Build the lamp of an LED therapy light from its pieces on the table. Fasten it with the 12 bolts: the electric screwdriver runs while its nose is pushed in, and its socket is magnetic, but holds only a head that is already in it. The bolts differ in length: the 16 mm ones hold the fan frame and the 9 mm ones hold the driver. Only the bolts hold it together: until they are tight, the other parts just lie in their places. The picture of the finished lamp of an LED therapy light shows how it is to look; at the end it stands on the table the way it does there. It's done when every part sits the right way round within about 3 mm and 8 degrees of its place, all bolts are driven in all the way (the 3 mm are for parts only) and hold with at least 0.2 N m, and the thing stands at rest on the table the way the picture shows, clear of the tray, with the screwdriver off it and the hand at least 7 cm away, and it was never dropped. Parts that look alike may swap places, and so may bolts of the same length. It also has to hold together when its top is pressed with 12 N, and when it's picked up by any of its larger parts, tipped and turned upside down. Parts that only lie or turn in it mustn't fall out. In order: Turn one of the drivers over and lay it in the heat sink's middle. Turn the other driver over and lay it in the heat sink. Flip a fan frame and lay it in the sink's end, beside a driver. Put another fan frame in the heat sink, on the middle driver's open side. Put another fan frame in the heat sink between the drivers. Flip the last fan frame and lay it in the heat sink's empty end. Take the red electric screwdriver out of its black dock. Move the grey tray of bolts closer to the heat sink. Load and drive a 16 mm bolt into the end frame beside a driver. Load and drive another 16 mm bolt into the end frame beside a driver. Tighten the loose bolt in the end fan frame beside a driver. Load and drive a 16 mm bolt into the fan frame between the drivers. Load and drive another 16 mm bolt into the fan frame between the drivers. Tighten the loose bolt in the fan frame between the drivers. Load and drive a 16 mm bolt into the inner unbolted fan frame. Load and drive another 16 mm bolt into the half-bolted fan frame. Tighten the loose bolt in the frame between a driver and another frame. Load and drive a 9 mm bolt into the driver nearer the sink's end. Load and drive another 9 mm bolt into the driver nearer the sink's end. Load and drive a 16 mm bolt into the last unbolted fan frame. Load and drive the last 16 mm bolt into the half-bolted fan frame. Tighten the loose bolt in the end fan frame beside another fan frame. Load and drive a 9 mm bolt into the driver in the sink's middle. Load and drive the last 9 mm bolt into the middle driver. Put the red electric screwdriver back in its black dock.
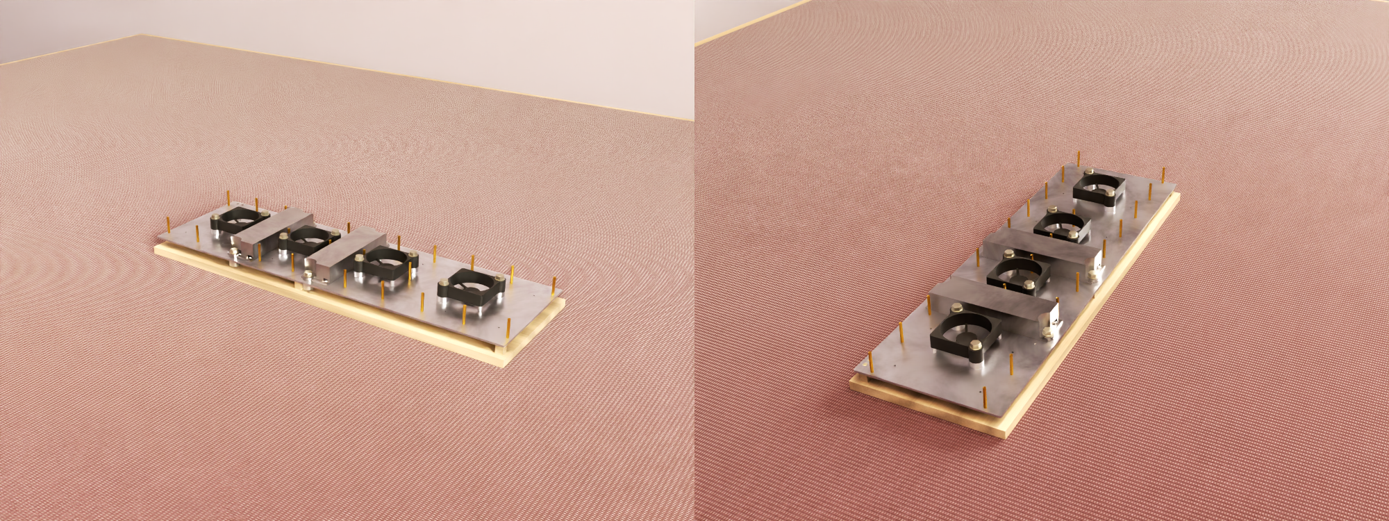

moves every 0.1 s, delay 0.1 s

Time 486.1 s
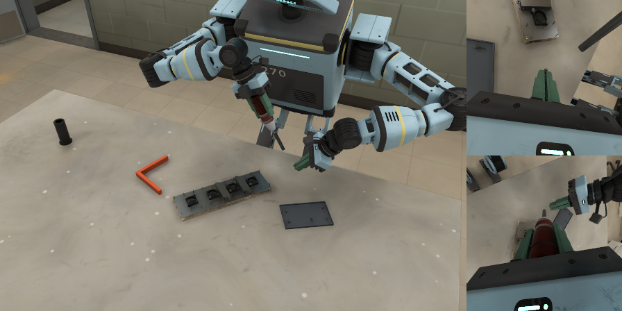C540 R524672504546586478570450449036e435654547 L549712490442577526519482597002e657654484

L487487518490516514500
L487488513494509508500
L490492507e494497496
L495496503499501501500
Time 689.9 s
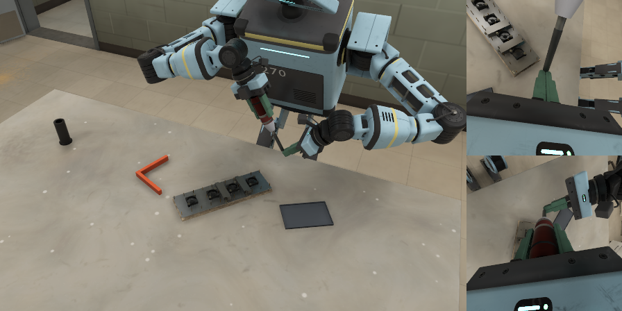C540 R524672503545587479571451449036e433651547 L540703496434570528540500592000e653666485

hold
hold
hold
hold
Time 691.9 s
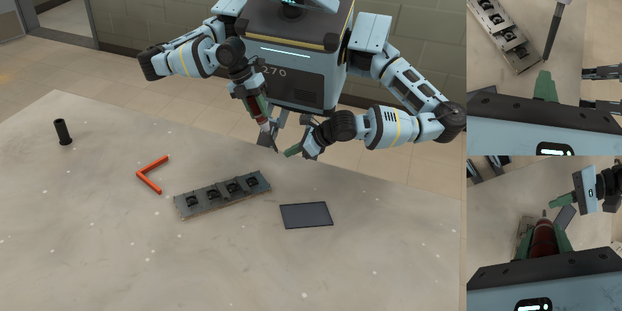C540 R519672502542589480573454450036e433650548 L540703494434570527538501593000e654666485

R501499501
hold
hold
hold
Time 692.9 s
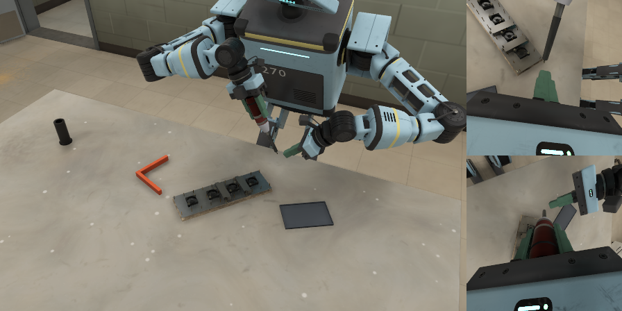C540 R520672502542589480573454450036e433650548 L540703494434570527538501593000e654666485

hold
hold
hold
hold
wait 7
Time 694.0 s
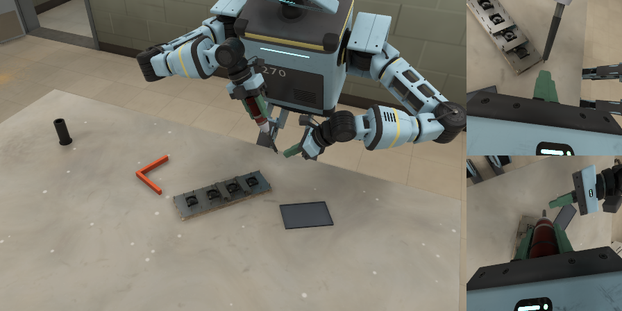C540 R520672502542589480573454450036e433650548 L540703494434570527538501593000e654666485

hold
hold
hold
hold
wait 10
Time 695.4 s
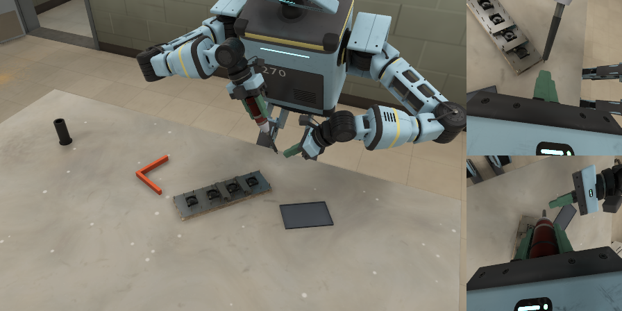C540 R520672502542589480573454450036e433650548 L540703494434570527538501593000e654666485

hold
hold
hold
hold
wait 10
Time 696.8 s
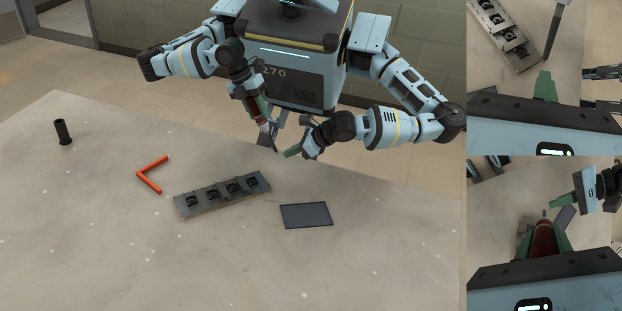C540 R520672502542589480573454450036e433650548 L540703494434570527538501593000e654666485

hold
hold
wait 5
R499499499501500501500 L499500500
R494501497501500503500 L493502498500498500500
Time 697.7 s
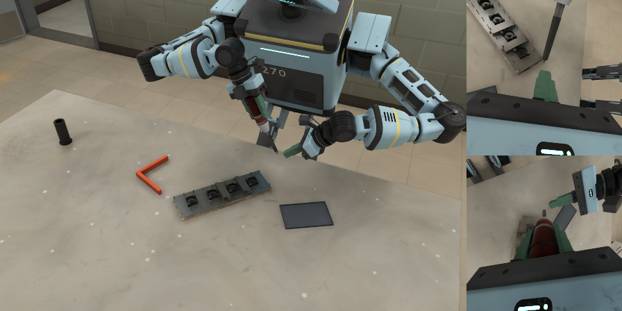C540 R519672502541589480574455450036e433650548 L540703494434570527538501593000e654666485

R487503493501499505500 L485506496500496500500
R476506488503497509500 L475509494500494500500
R468508484504496513500 L466512492500492500500
R464509480505495515500 L460515491500490500500
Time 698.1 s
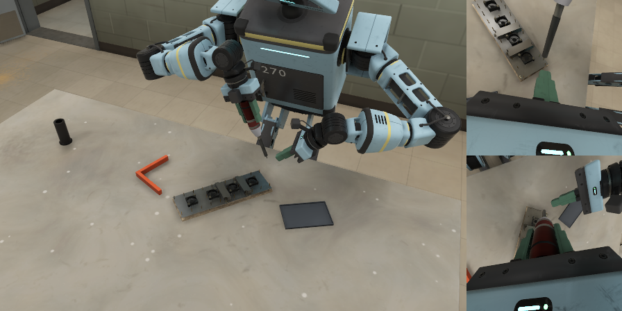C540 R510675497530594486581467451036e433647547 L530707491432570521530501595000e645671482

R463511479505494516500 L458516491500489501500
R462509480506494516500 L459516490500489501500
R463508482505495515500 L463515489500490501500e467516497
R469508484504496512500 L468513491500491502500
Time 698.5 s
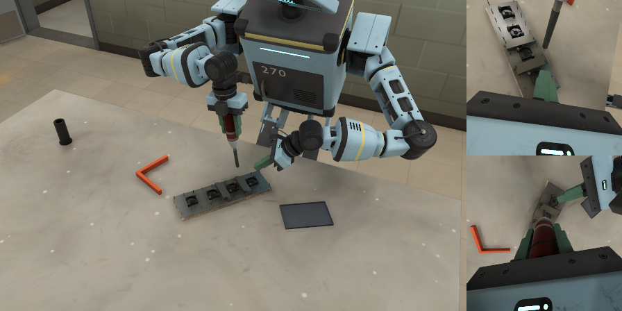C540 R494679488508600496590491456036e436643544 L512713487428569511515500599000e629679479

R478510489503497509500 L473510493500493502500
R488509493502498505500 L481506495500495501500
R496508497 L489503497500497501500
R500505499500500501500 L495502499500498500500
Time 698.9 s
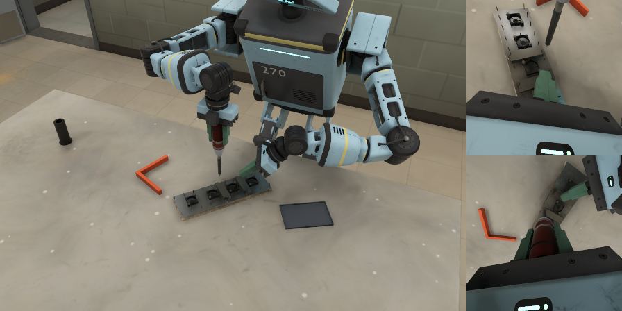C540 R487684485500600500591500459036e437643542 L503717484427568505507500600000e621683480

hold
hold
hold
hold
hold
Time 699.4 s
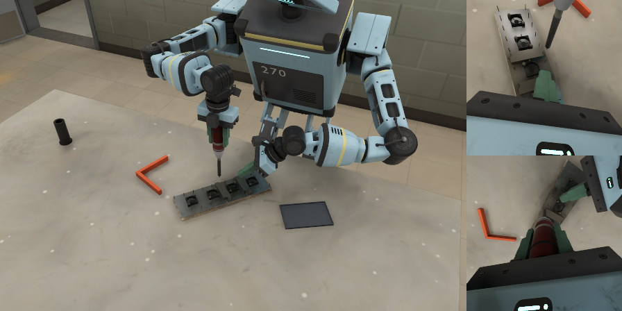C540 R487685485499600500591501459036e438643542 L503717484427568505507500600000e621684480

hold
hold
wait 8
R500502499 L501504500
R501505498 L501509501500500501500
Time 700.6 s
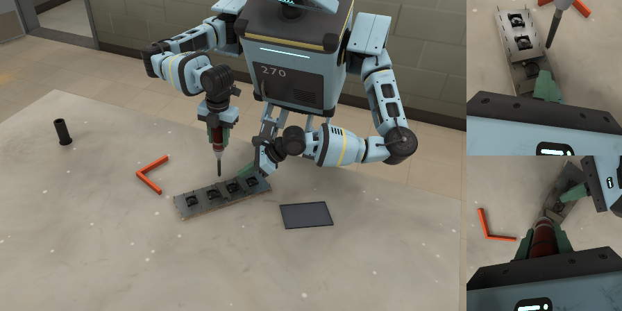C540 R487685485499600500591501459036e438643542 L503717484427568505507500600000e621684480

R501507499 L500511501
R501507499 L500509500
R500505500 L500505500
R500502500 L500502500
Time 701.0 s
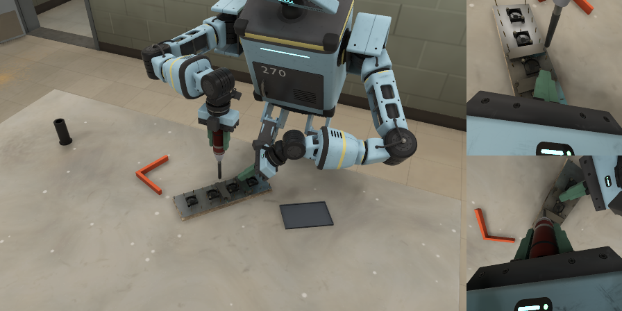C540 R488688484499600500591501459036e438645542 L503721485426567505507500600000e621686481

R500501500
R500501500
R500501500
hold
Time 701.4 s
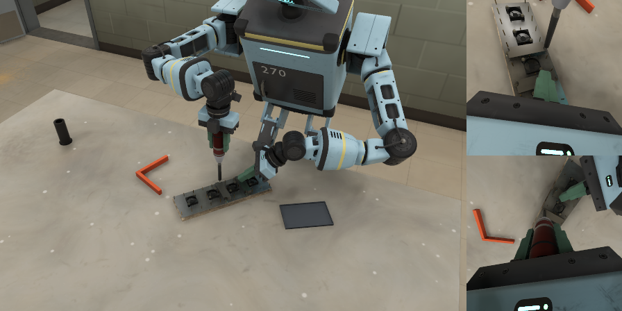C540 R488689484499600500591501459036e438645542 L503721485426567505507500600000e621686481

R500500501
hold
hold
hold
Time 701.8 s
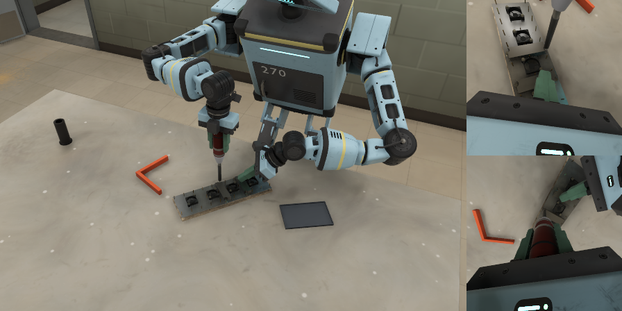C540 R487690485499600500591501459036e438646542 L503721485426567505507500600000e621686481

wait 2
L500501500
L500502500
L500504500
L500504500
L501505500
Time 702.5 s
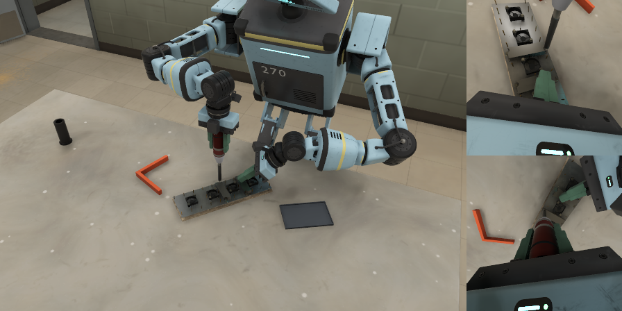C540 R488689485499600500591501459036e438646542 L503722485426567505507500600000e621686482

hold
L501505500
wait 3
Le499512508
hold
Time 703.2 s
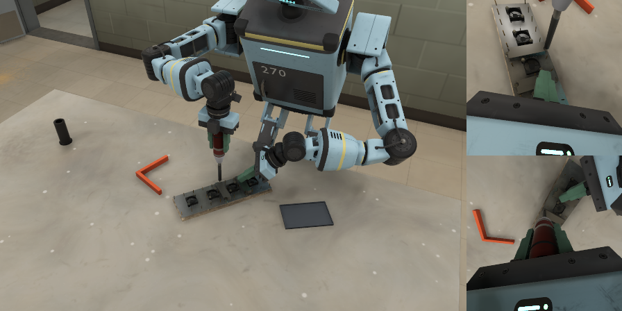C540 R488690485499600500591501459036e438646542 L503722484425566505507501600000e621688483

hold
hold
hold
hold
hold
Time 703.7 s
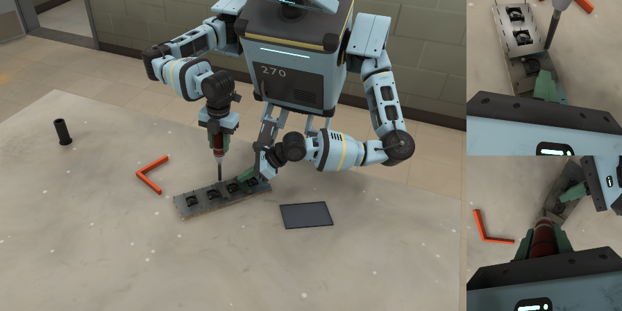C540 R488689485499600500591501459036e438646542 L503722484425566505507500600000e621689484

hold
hold
hold
hold
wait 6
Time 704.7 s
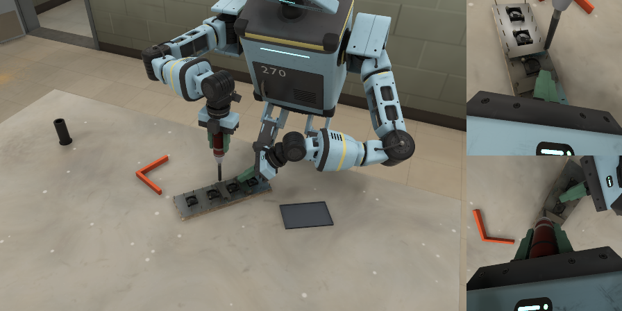C540 R488689485499600500591501459036e438646542 L503722484425566505507500600000e621689484

R500501499
R500503499
R500503500
R500503501
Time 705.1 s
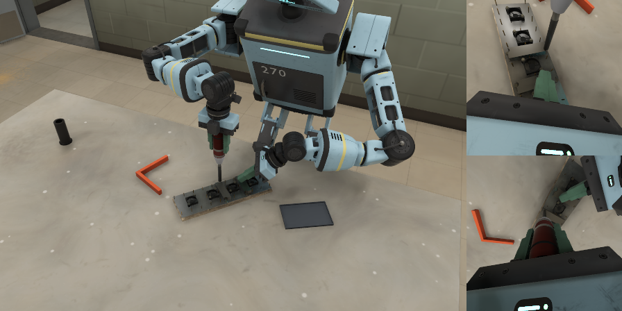C540 R488691484499600500591501459036e438646542 L503722484425566505507500600000e621689484

R501503500
R500503500
R500503500
hold
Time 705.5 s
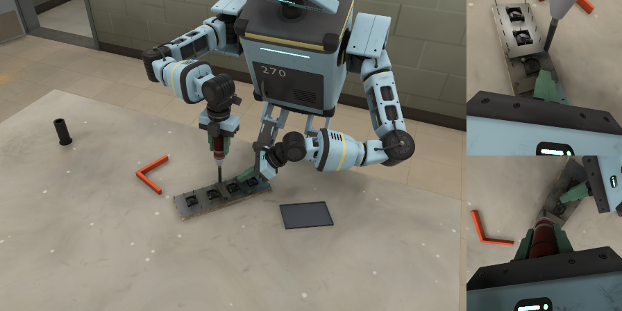C540 R488692485499600500591501459036e438647542 L503722484425566505507500600000e621689484

R500500500
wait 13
R500501500
R500502500
R500503500
R500504500
R500504500
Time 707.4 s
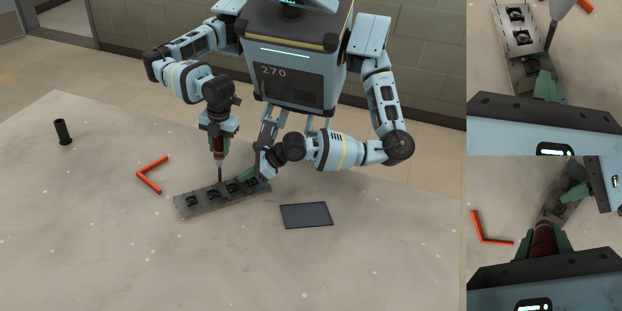C540 R488693485499600499591501459036e438647542 L503722484425566505507501600000e621689484

R500504500
hold
R500504500
hold
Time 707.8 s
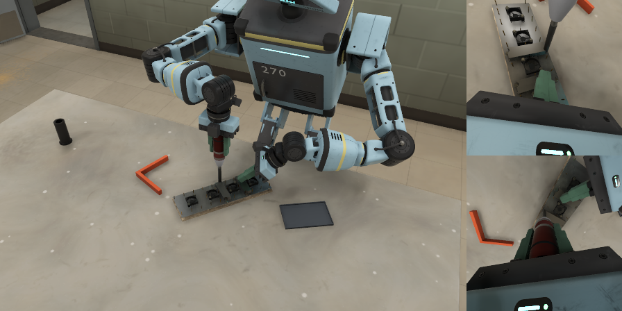C540 R488693485498600499591501459036e438647543 L503722485425566505507501600000e621689484

R500505499
hold
hold
hold
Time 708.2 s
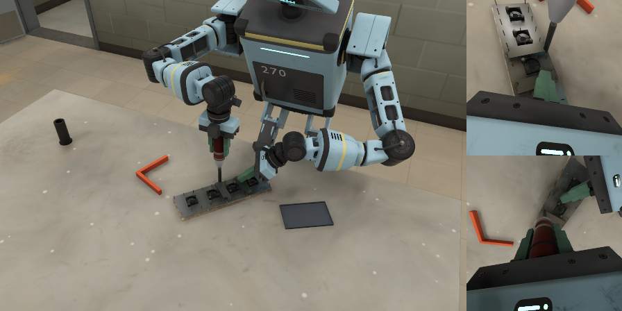C540 R488693485498600500591501459036e438648542 L503722485425566505507501600000e621689484

R500504500
hold
hold
R500505500
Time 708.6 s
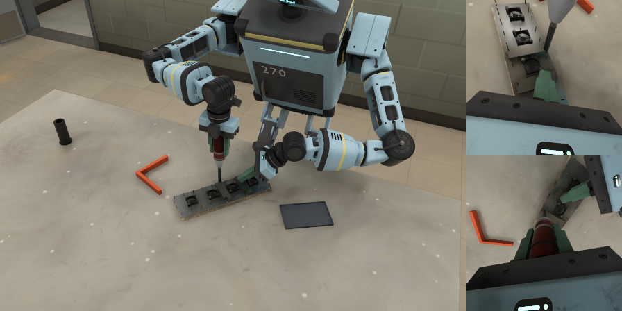C540 R488693485498600499591501459036e438648542 L503722485425566505507501600000e621689484

hold
hold
hold
hold
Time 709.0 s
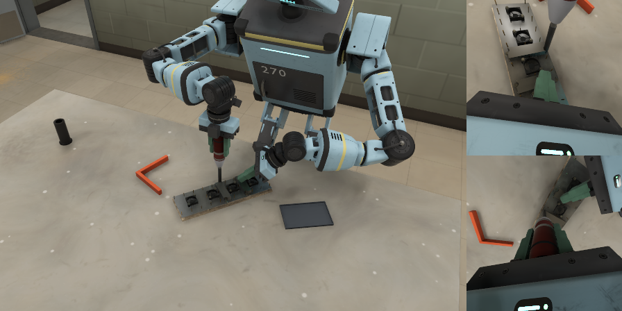C540 R488694485498600499591501459036e438648542 L503722485425566505507501600000e621689484

hold
hold
hold
hold
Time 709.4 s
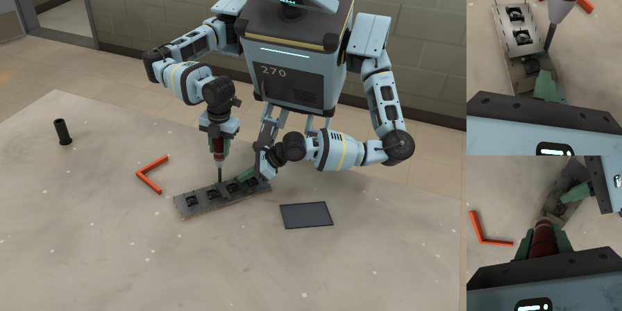C540 R488694485498600499591501459036e438648542 L503722485425566505507501600000e621689484

Re501509501
hold
R500505500
hold
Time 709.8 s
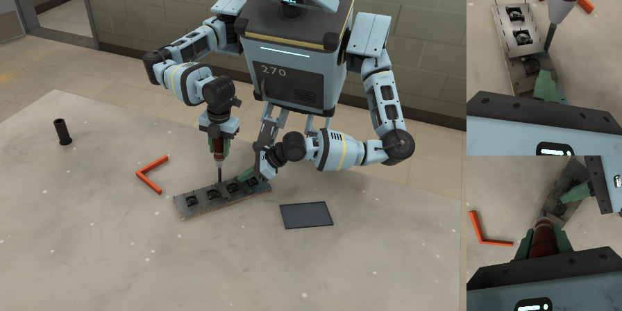C540 R488694485498600499591501459036e438650543 L503722485425566505507501600000e621689484

hold
hold
R500505500
hold
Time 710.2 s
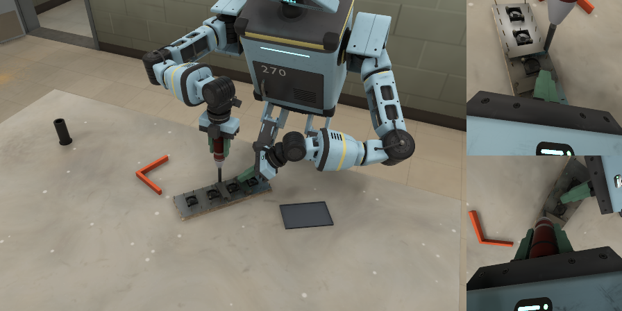C540 R488694485498600499591501459036e438650543 L503722485425566505507501600000e621689484

hold
hold
hold
hold
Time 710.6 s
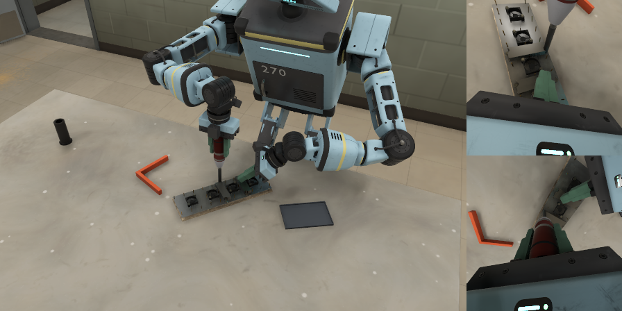C540 R488694485498600499591501459036e438650543 L503722485425566505507501600000e621689484

R500505500
hold
hold
hold
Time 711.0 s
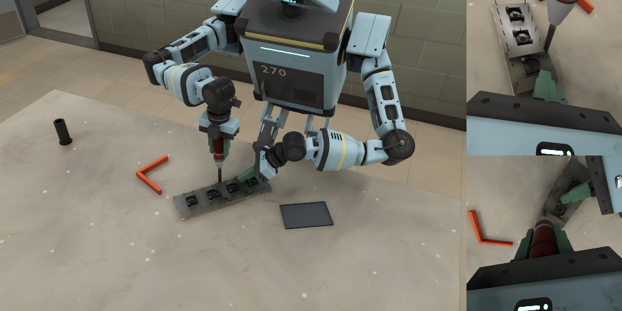C540 R488694485498600499591501459036e438650543 L503722485425566505507501600000e621689484

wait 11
R500503500
R500501500
R500499500
R500498500
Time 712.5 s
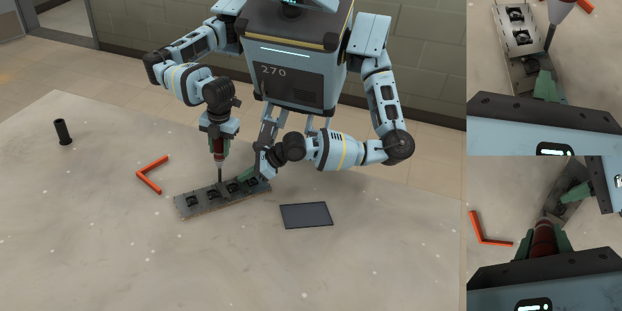C540 R488694485498600499591501459036e438649543 L503722485425566505507500600000e621689484

R500497500
R500496499
R500493500
R501491500
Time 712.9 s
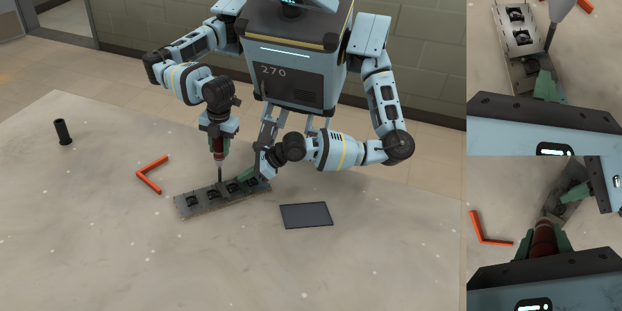C540 R487693485499600500591501459036e438649542 L503722484425566505507500600000e621689484

R500491500
R500492500 L501504501
R500494500
R500497500 L501505500
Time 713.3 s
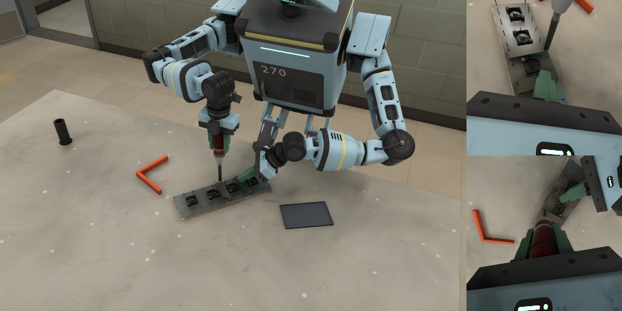C540 R488689485499600500591501459036e438647542 L503722485425567505507500600000e621689484

hold
hold
hold
hold
R500499500
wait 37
R500495500 L501500500
R500486500 L503491500
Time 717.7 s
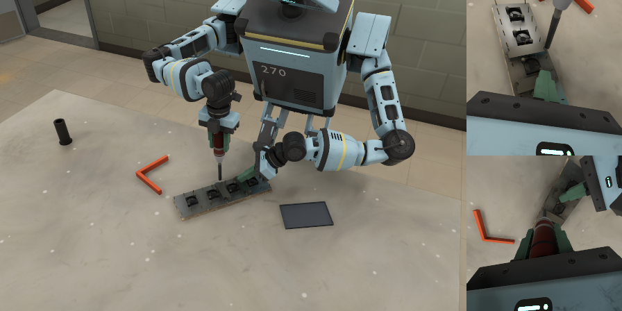C540 R488689485499600500591501459036e438647542 L503722484426567505507500600000e621689484

R500473500e499475499 L509482499500500498540
R500460500e500461500 L521481497499500495500
R496454501e499459503 L533484494499500491500
R489454504500501500500e496461509 L542485492499500488500
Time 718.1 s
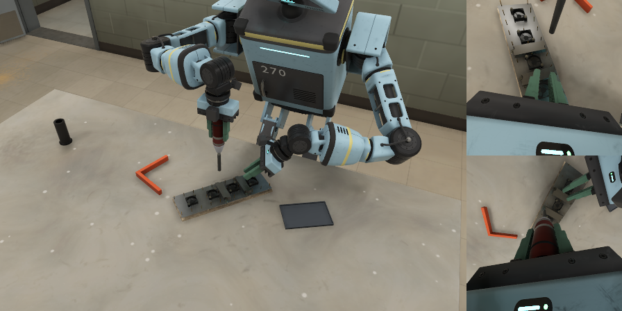C540 R487673485499600499591501459036e438633542 L512714483431572504506501600032e627683481

R477465509500502500500e488470517 L547488492500500487500e527475494
R463475513499503500500e479476528 L547484491499501487500
R454494519501504500500 L549490494500501486500e526479497
R452494518499504500500e475497534 L547484490499500487500
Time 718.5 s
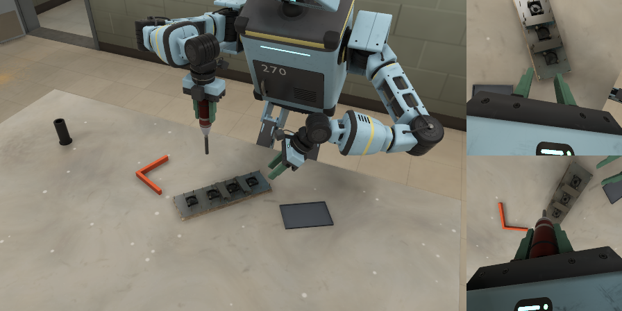C540 R473662490499600498589500455036e430624553 L532707479445584502507501600040e639670480

R452503519501504500500 L550491492500500485500e524482501
R453495517499504500500e480499533 L548484489499500486500
R453505519502504500500 L550491493500500486500e522484504
R453496518499504500500e484499532 L548483490499500487500
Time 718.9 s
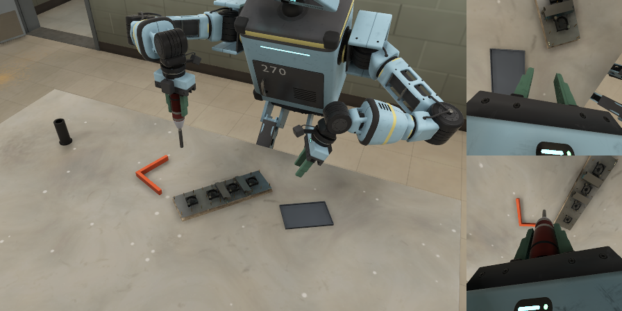C540 R452662498499600499587500450036e421627567 L553702475463593501506501600040e650661481

R454504520501505500500 L549489493500501486500e520485506
R453495517499504501500e489499529 L548483490499500486500
R453502518501504500500 L550489492500500486500
R453495517499504500500 L549484490499500487500
